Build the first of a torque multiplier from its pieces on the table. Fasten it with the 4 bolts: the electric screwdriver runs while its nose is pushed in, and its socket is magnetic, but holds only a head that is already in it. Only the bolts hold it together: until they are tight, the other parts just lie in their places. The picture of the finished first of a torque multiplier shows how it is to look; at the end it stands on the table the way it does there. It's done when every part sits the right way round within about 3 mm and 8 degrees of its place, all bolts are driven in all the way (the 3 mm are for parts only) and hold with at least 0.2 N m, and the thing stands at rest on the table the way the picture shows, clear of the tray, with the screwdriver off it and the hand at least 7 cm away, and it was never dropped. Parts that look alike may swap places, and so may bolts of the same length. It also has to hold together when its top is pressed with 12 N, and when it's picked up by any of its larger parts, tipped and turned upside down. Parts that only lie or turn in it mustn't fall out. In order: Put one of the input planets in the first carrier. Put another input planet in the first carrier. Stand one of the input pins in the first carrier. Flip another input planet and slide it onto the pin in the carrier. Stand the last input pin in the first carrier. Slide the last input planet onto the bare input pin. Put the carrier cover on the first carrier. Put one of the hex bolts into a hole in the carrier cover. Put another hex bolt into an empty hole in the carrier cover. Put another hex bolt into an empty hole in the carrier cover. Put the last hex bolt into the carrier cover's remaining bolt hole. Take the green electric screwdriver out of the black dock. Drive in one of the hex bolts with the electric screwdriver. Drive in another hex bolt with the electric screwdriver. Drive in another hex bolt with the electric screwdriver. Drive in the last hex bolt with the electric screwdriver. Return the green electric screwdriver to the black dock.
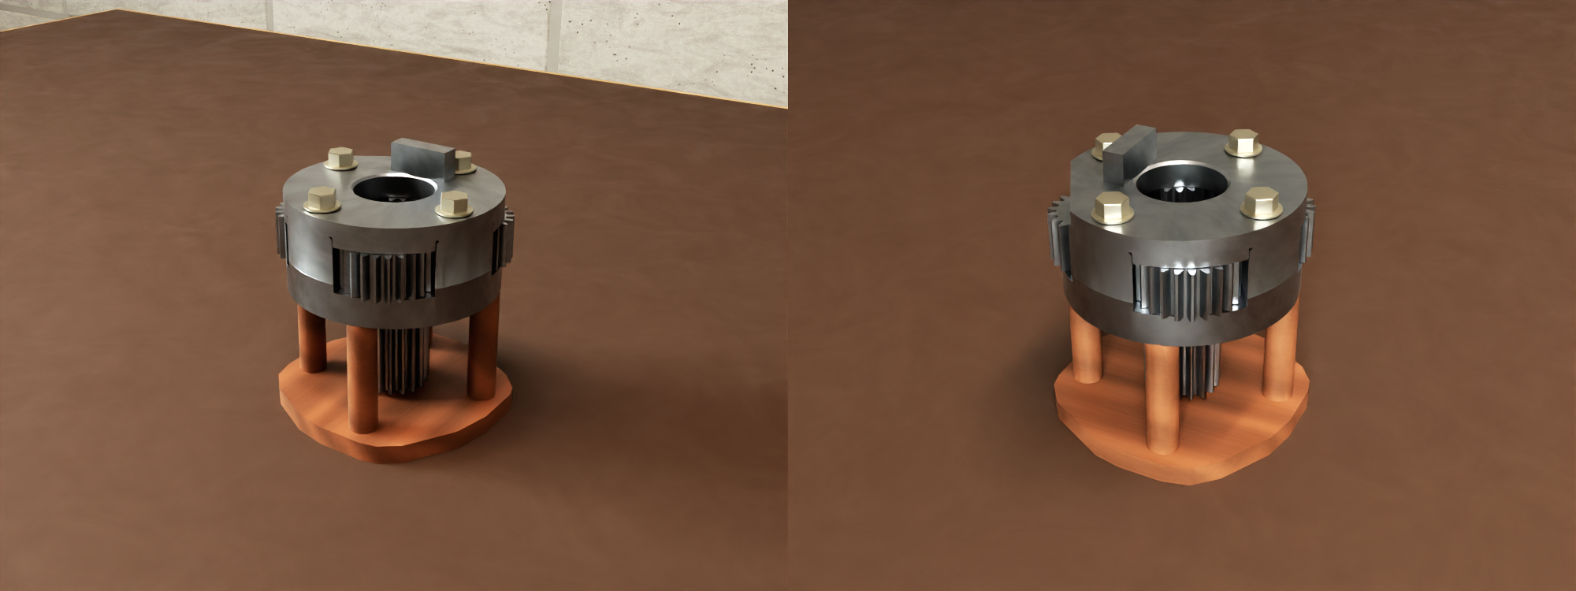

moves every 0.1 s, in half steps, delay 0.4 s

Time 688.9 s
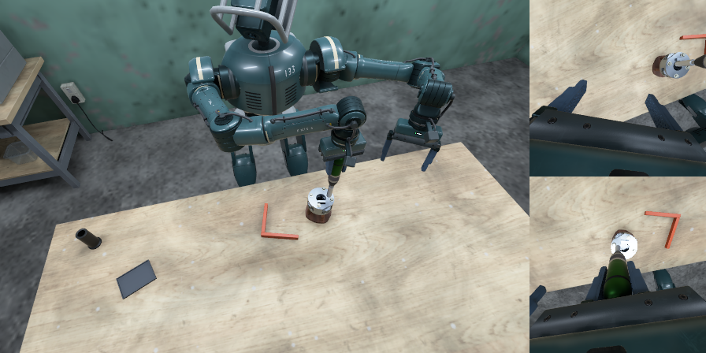C553 R549662374500600499402500480034e476622379 L598664381489596476408499540104e630639458

hold
hold
hold
hold
hold
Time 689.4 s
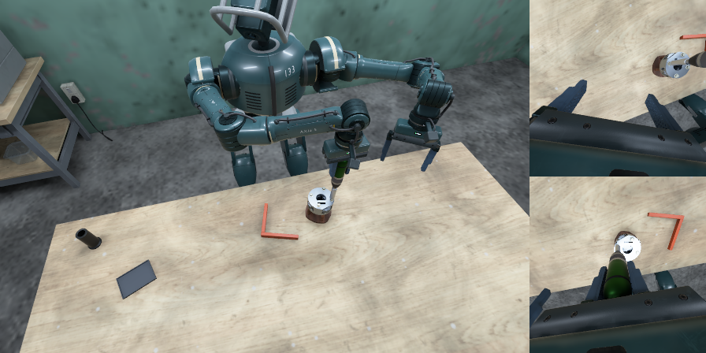C553 R550663373500600499402500480034e477622379 L598664381489596476408499540104e630639458

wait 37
R500502500
R502508499
R502512499
R500512500
R498510501
R500514500
hold
R500510500
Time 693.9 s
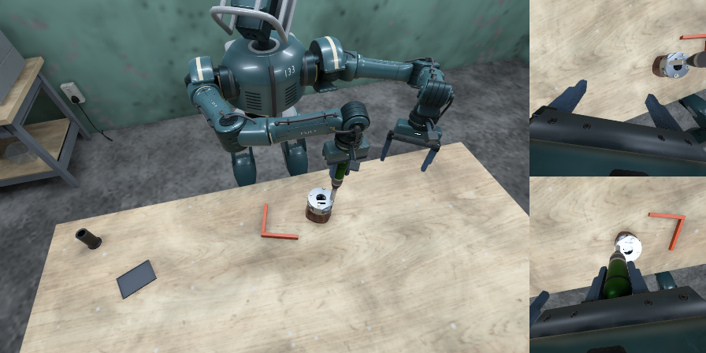C553 R550665373500600499402500480034e477624379 L598664381489596476408499540104e630639458

hold
R500512500
R500512500
R500506500
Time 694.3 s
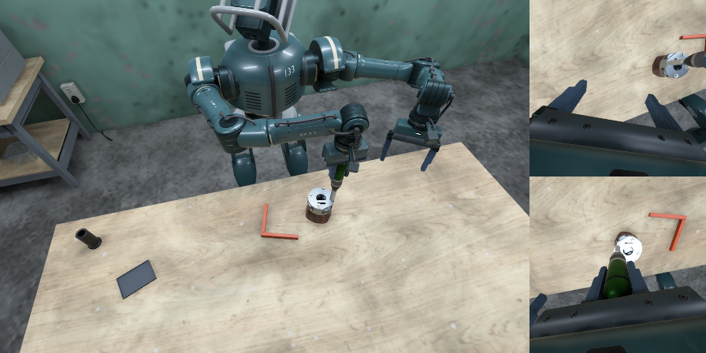C553 R550666373500600499402500480034e477624379 L598664381489596476408499540104e630639458

R500508500
R500510500
R499510498
R499510498
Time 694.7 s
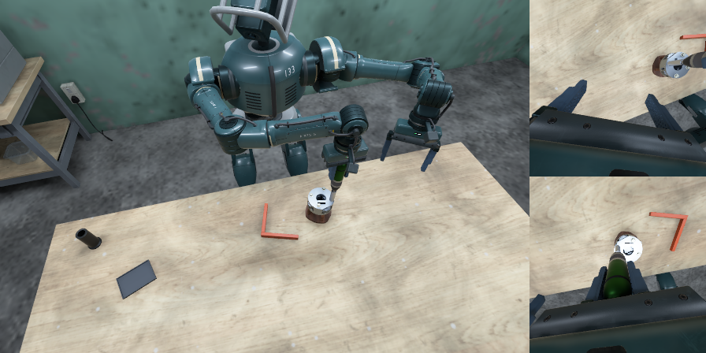C553 R550667373500600499402500480034e476625378 L598664381489596476408499540104e630639458

R500510500
R500510500
R500510500
R499512498
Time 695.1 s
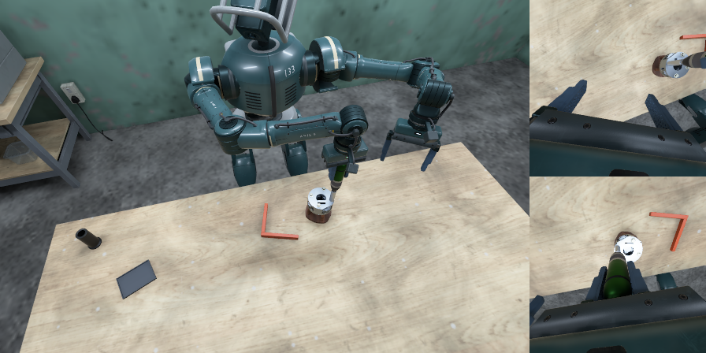C553 R550668373500600499402500479034e476625378 L598664381489596476408499540104e630639458

hold
hold
R502510499
R500512500
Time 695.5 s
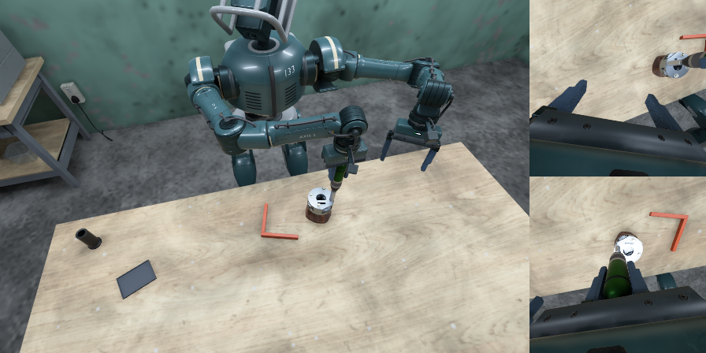C553 R550668373500600498402500479034e476625378 L598664381489596476408499540104e630639458

hold
hold
hold
R499512498
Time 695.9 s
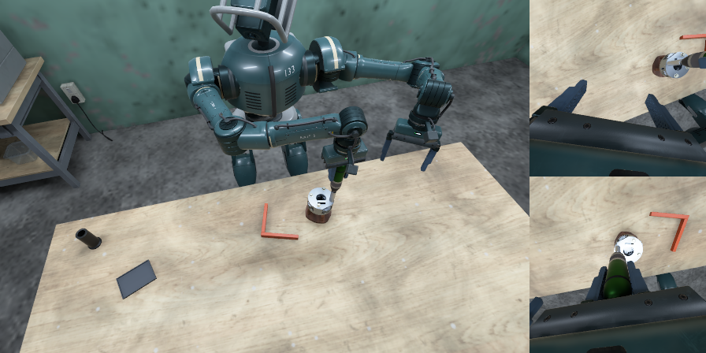C553 R550669373500600499402500480034e476626378 L598664381489596476408499540104e630639458

hold
hold
hold
R502512499
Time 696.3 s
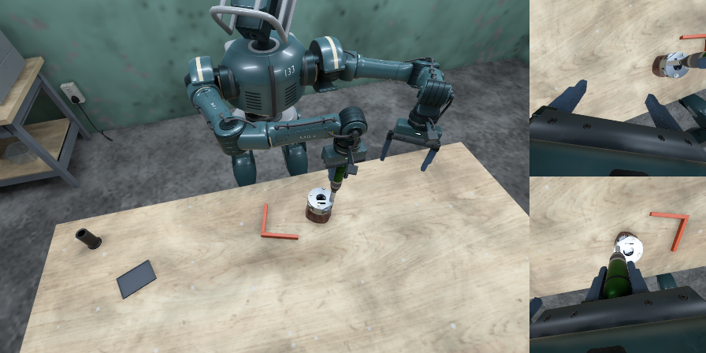C553 R550669373500600499402500479034e476626378 L598664381489596476408499540104e630639458

hold
hold
hold
hold
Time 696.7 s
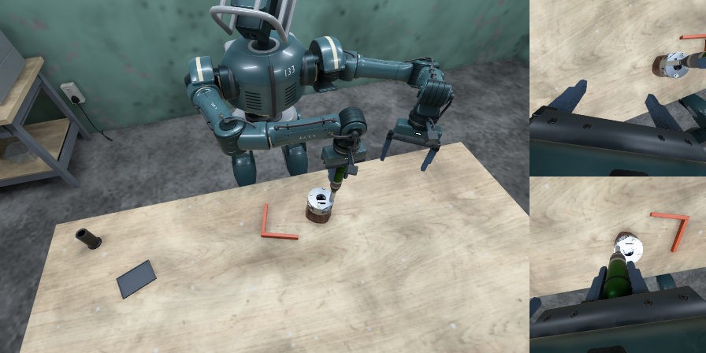C553 R550669373500600499402500479034e476626378 L598664381489596476408499540104e630639458

hold
hold
Re533636517
hold
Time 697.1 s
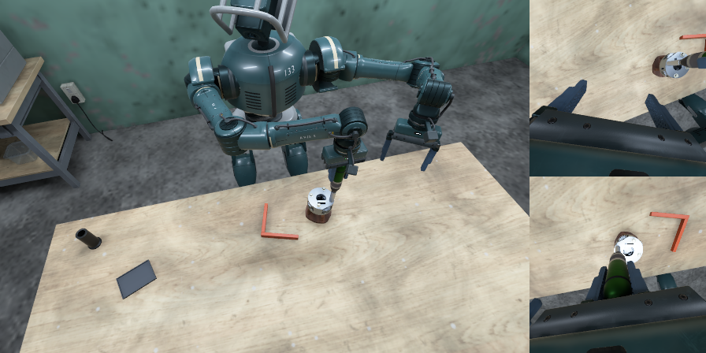C553 R550669373500600499402500479034e476626378 L598664381489596476408499540104e630639458

hold
hold
hold
hold
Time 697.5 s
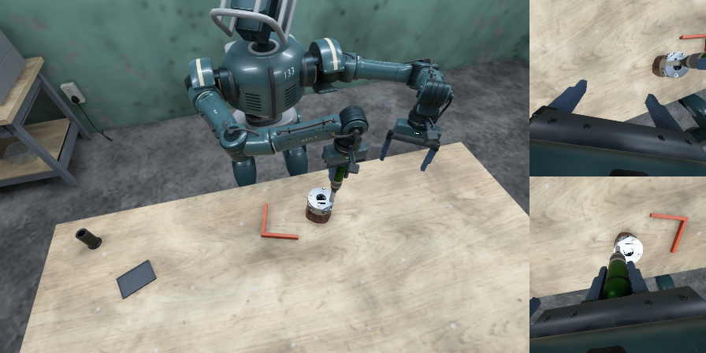C553 R550669374499600497402499479034e481640380 L598664381489596476408499540104e630641457

hold
hold
hold
hold
hold
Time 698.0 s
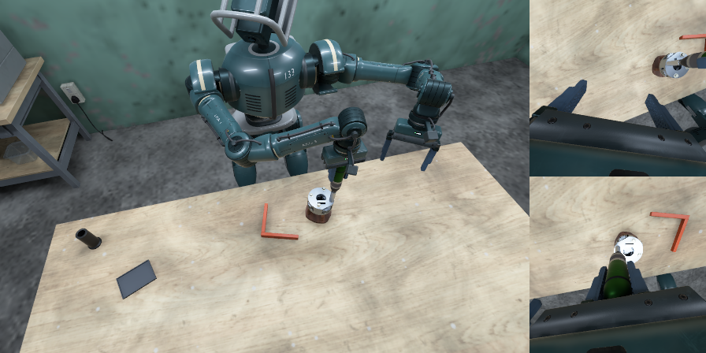C553 R550669373500600498402500479034e481642380 L598664381489596476408499540104e630641457

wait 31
R499506498
R500496500
R497480499e494476496
R492464497e489458494
R477458490e475456486 Le500500500
R456480481e451468474
R448498473e439480473 Le500508496
R458500480
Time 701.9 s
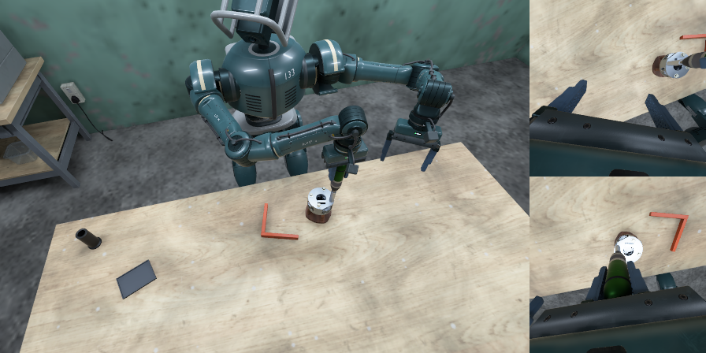C553 R549665373500600499402500480034e480637380 L598664381489596476408499540104e630639457

R475500491e473494492
Le500498500
hold
hold
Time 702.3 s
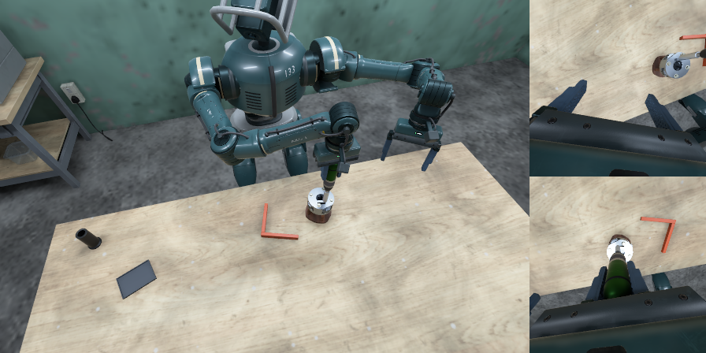C553 R540663369500600498402500480034e469633375 L598664381489596476408499540104e629641457

hold
hold
hold
hold
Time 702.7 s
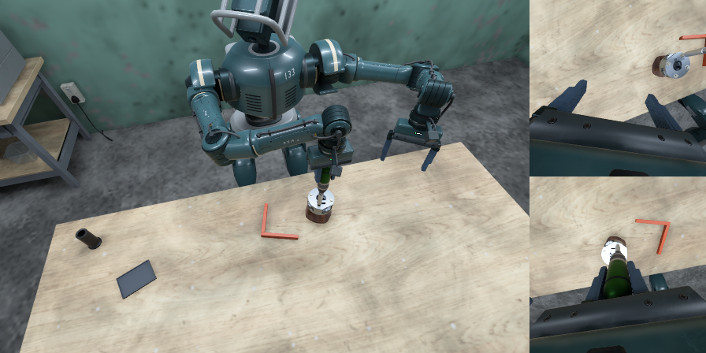C553 R538663368500600499402500480034e468631374 L598664381489596476408499540104e630641457

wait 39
R500500500
R500506500
R499510498
R499512498
R500512500
R501512502
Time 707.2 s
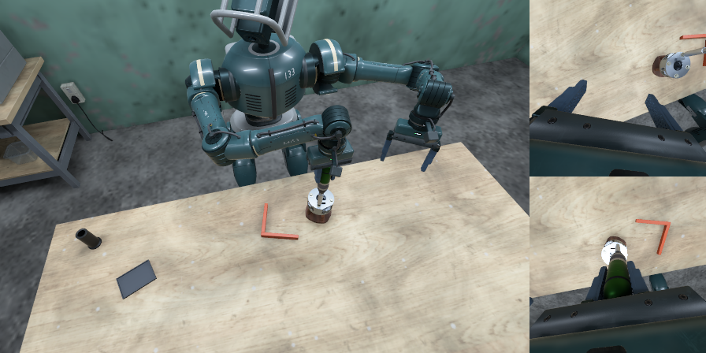C553 R539664368500600499402500480034e468632374 L598664381489596476408499540104e630641457

R500514500
R500512500
hold
R500510500
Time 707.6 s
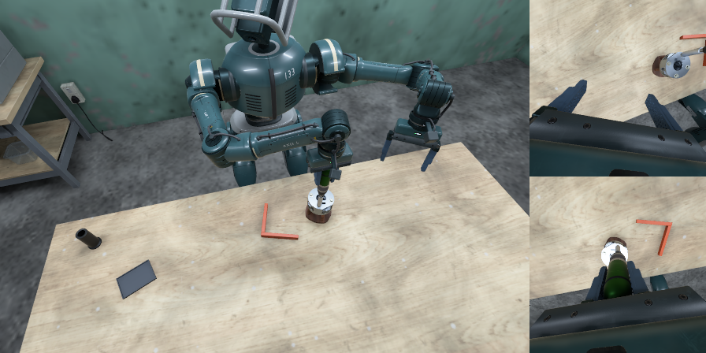C553 R538666368500600498402500480034e467633374 L598664381489596476408499540104e630641457

R502512499
hold
R500508500
hold
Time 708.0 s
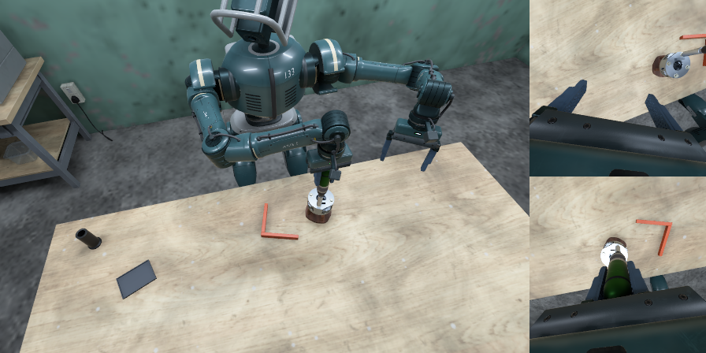C553 R539666368500600498402500479034e467634374 L598664381489596476408499540104e629641457

R500510500
R500510500
R500510500
R500510500
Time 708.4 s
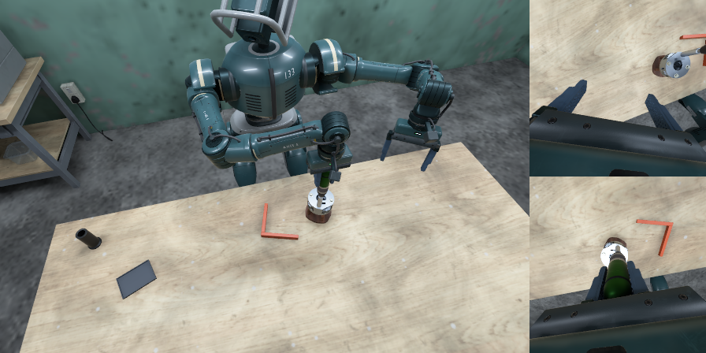C553 R539668368500600498402500479034e467634374 L598664381489596476408499540104e629641457

R500512500
hold
R500510500
R500512500
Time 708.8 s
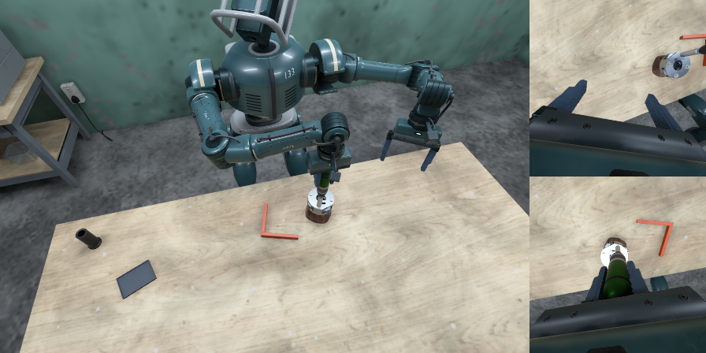C553 R538668368500600498402500480034e467634374 L598664381489596476408499540104e630641457

hold
hold
R500512500
hold
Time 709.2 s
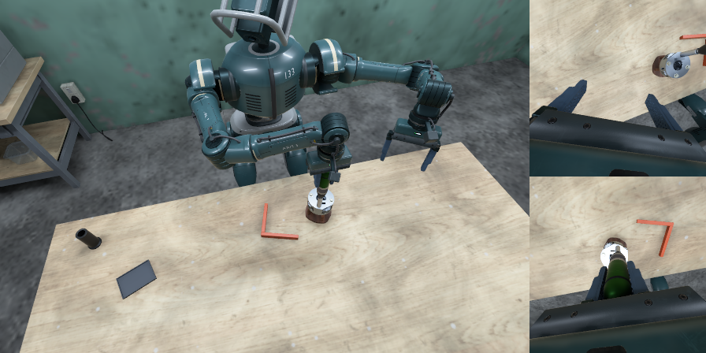C553 R538669368500600498402500480034e467635374 L598664381489596476408499540104e630641457

R500512500
hold
R500512500
R500512500
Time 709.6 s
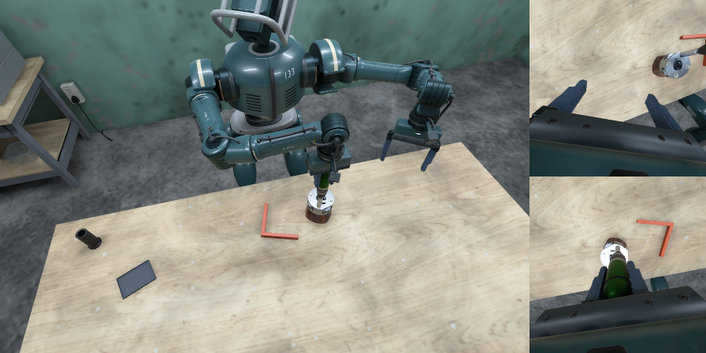C553 R538669368500600498402500480034e467635374 L598664381489596476408499540104e630641457

hold
R502512499
R502512499
hold
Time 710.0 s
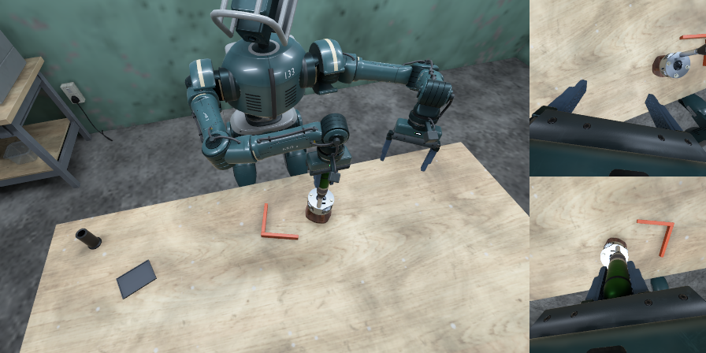C553 R538669368500600498402500480034e467635374 L598664381489596476408499540104e630641457

hold
hold
hold
hold
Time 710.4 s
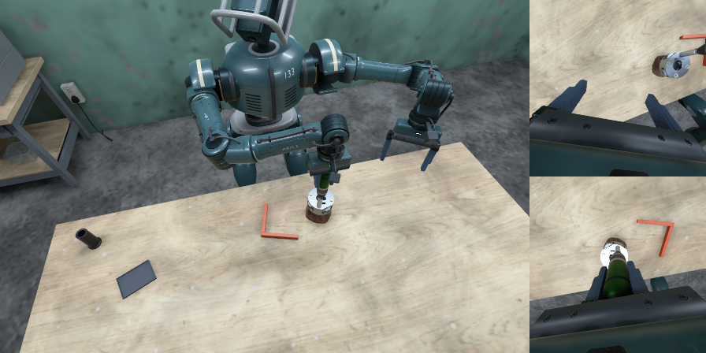C553 R539669368500600498402500479033e467635374 L598664381489596476408499540104e630641457

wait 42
R500512500
R500504500
R500494500e497488499
R501480502e498470501 Le500500500
R502466506e499456503
R511462528e505450507
R520474555e511450511
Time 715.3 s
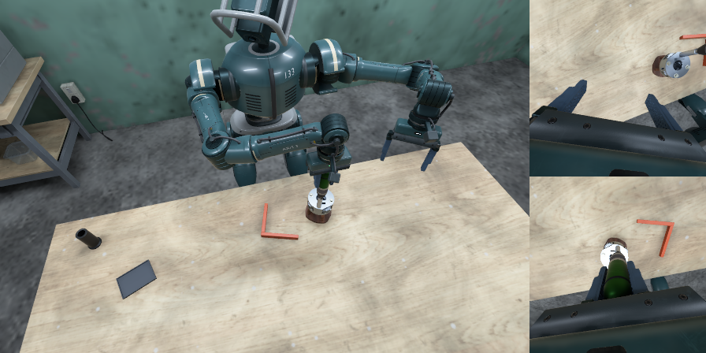C553 R538669368500600498402500480033e467634374 L598664381489596476408499540104e630640457

R522490566e516468513
R521494563
R514500546
R508506525
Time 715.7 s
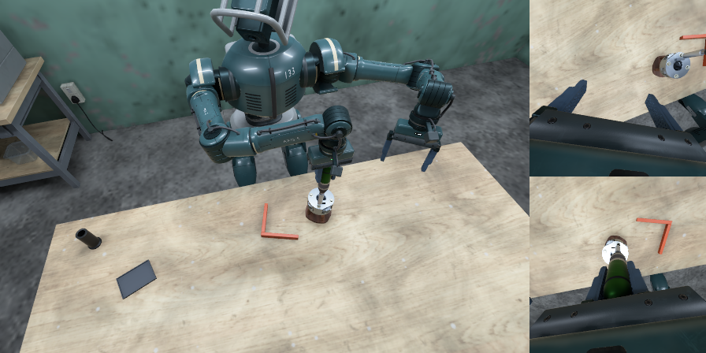C553 R540663372500600499402500480033e468624375 L598664381489596476408499540104e630640457

R504506509
hold
hold
hold
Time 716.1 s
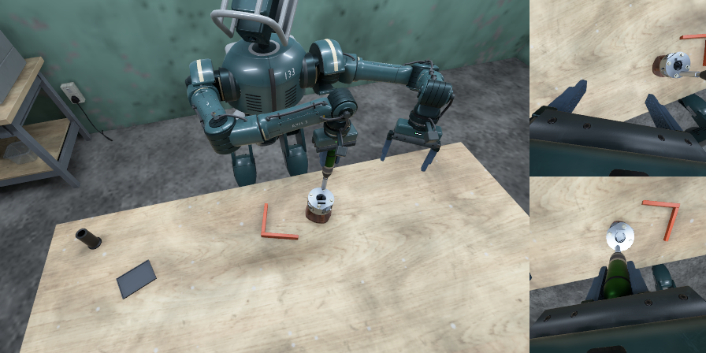C553 R544663384500600499402500479033e471623377 L598664381489596476408499540104e629641457

hold
hold
hold
hold
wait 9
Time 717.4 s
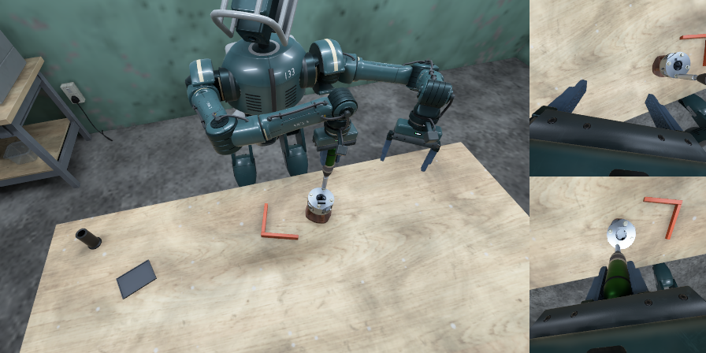C553 R544663385500600499402500480033e472623377 L598664381489596476408499540104e630641457

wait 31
R500500500
R500506500
R500512500
R500512500
R500510500
R500512500
R500514500
hold
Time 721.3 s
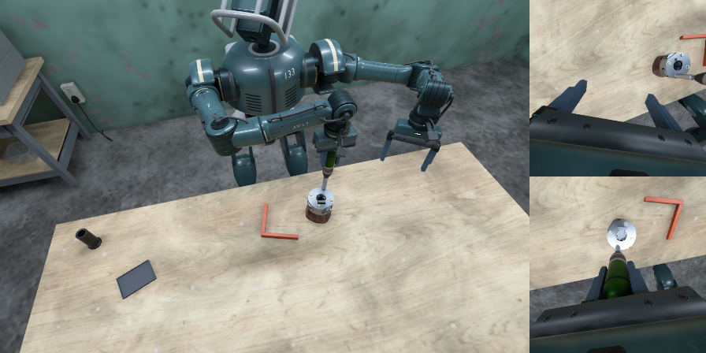C553 R544666385500600499402500480033e471624377 L598664381489596476408499540104e630641457

R500504500
R500506500
R500510500
R500510500
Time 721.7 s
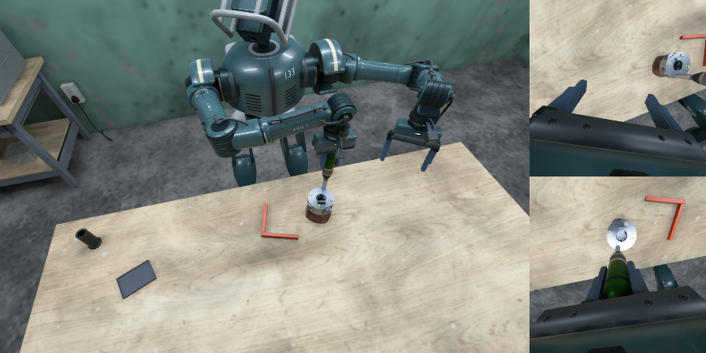C553 R544667385500600499402500480033e471625376 L598664381489596476408499540104e630641457

hold
R500510500
hold
R499510498
R499510498
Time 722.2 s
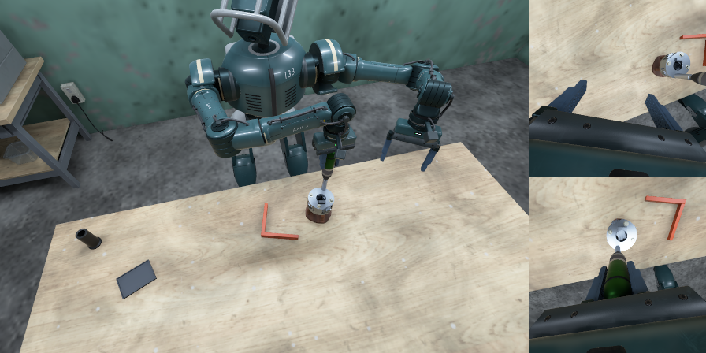C553 R544668385500600498402500480033e471625376 L598664381489596476408499540104e630641457

R500512500
hold
hold
R500512500
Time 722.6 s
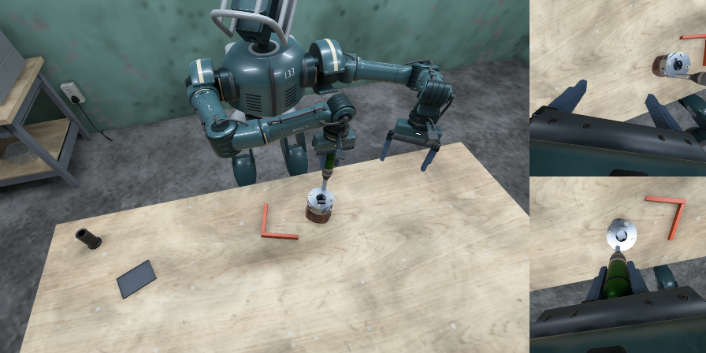C553 R544668385500600499402500479033e471626376 L598664381489596476408499540104e630641457

hold
hold
R499512498
hold
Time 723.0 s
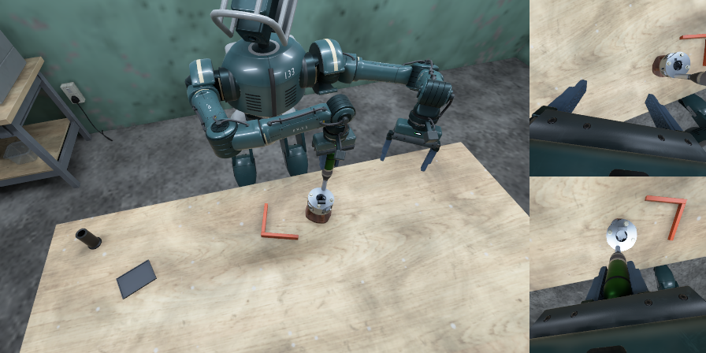C553 R544669385500600498402500480033e471626376 L598664381489596476408499540104e630641457

hold
R500512500
hold
hold
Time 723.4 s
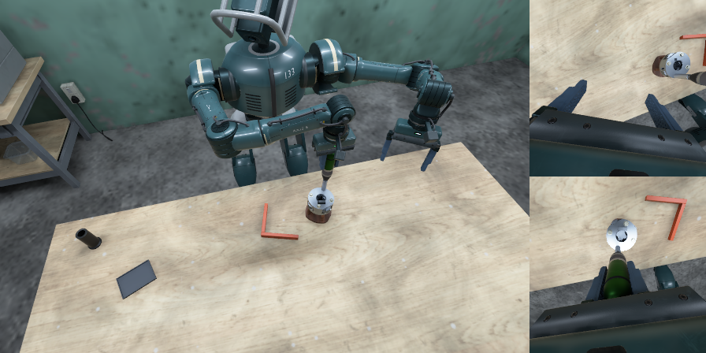C553 R544669385500600498402500479033e471626376 L598664381489596476408499540104e630641457

R500512500
hold
hold
R500512500
